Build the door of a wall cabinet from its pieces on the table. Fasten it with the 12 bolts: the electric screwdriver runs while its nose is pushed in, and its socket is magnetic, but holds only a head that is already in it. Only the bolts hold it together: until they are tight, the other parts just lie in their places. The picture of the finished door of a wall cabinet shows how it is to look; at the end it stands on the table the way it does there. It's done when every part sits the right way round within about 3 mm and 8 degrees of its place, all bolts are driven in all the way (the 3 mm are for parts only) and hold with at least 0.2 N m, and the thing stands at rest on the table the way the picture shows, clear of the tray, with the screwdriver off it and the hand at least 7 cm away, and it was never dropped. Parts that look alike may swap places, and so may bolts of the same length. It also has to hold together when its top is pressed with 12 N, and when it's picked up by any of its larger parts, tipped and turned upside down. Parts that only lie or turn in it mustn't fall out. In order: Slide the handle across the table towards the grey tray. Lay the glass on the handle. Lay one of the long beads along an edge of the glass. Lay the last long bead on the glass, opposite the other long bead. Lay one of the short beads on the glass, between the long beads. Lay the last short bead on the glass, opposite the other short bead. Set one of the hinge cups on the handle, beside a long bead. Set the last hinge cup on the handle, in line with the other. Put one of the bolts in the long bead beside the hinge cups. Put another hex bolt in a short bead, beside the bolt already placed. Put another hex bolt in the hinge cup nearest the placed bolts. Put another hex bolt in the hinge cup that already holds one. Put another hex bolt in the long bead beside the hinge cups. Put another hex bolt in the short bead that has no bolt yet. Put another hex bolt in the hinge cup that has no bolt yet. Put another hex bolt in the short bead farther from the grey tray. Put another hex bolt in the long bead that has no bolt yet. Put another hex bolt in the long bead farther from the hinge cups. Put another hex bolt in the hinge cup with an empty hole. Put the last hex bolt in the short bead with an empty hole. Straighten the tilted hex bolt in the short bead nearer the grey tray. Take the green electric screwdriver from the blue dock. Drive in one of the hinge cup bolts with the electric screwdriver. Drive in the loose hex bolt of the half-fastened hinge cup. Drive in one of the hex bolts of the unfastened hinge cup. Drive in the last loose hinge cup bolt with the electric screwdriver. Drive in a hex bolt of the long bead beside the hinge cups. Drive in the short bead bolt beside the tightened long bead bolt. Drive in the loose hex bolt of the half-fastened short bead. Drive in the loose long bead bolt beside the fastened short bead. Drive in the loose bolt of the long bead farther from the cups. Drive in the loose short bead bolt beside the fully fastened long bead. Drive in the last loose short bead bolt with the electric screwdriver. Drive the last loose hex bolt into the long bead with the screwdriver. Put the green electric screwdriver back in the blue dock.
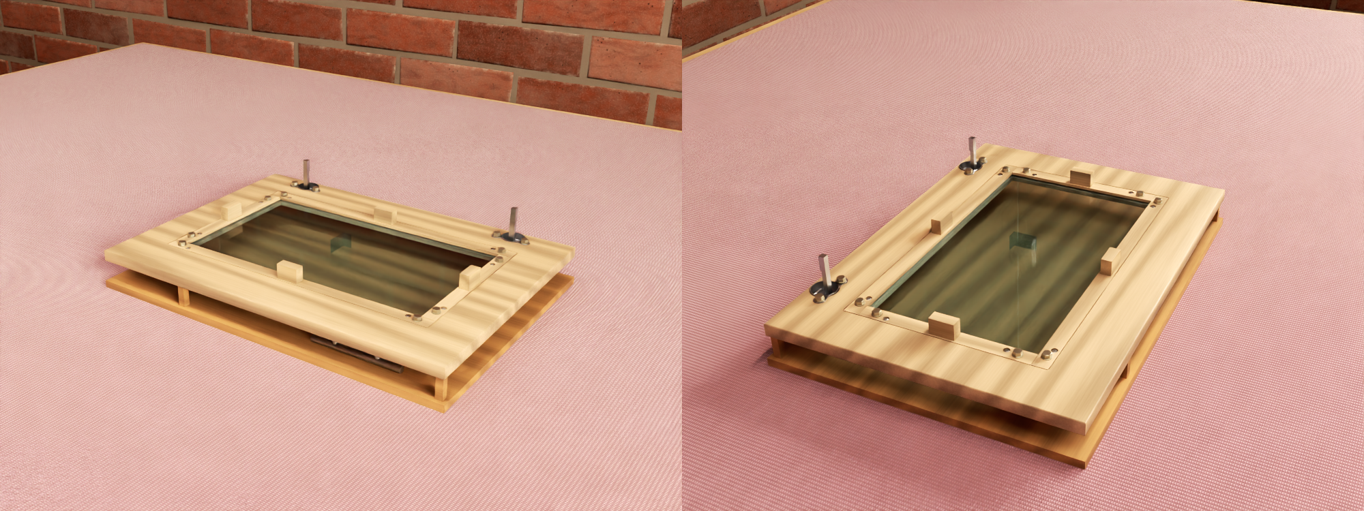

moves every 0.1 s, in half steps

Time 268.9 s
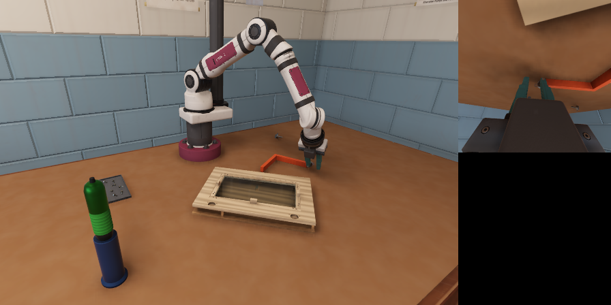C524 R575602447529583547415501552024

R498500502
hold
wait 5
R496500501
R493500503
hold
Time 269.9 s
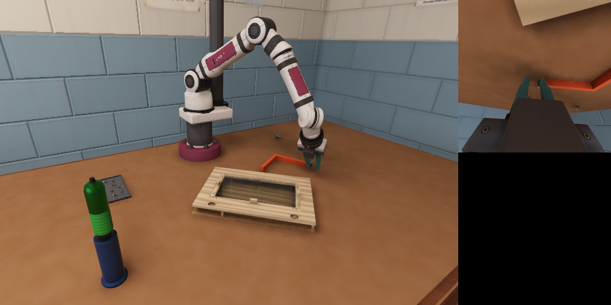C524 R574602447530583546415501553022

hold
hold
hold
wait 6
R493502505
R490502506
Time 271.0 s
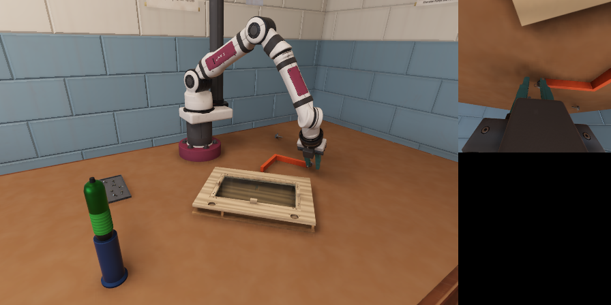C524 R574601447530583546415502553022

hold
hold
hold
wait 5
R490502506
R488502508
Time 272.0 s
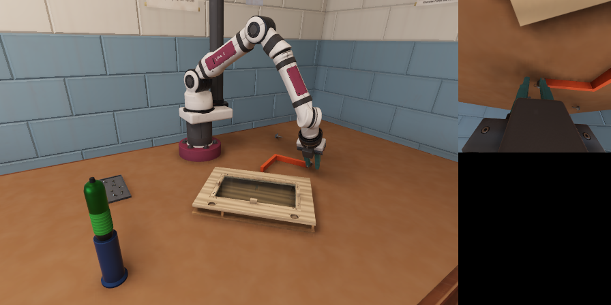C524 R574601447531583546415502553021

hold
hold
R490502508
hold
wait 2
R490502508
